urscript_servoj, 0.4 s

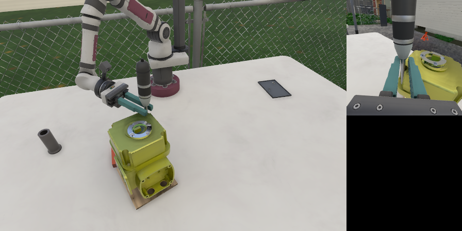R joints 49 45 110 49 102 -6, 415 -117 206, 69 71 -15, 72 -69 0, 17. Camera 866 -125 561, -74 15 -65, 22 97 -4
servoj([0.8594, 0.7802, 1.9174, 0.8617, 1.7774, -0.1082])
rq_move(202)

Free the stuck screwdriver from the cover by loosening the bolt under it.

servoj([0.8432, 0.6704, 2.2251, 1.2598, 1.6367, -0.2465])
